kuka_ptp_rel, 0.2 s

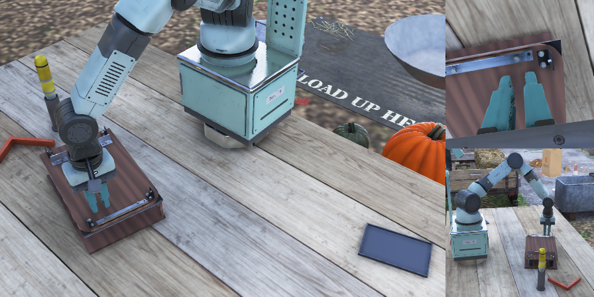R joints -28 54 -30 99 42 39 80, 500 31 107, -1 0 -100, 97 -26 -1, 16. Camera 835 708 871, -56 -51 -66, -67 75 -1

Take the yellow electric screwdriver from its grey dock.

PTP_REL {A1 1.01, A2 -1.06, A3 -0.02, A4 1.43, A5 -0.17, A6 -0.43, A7 -1.47}
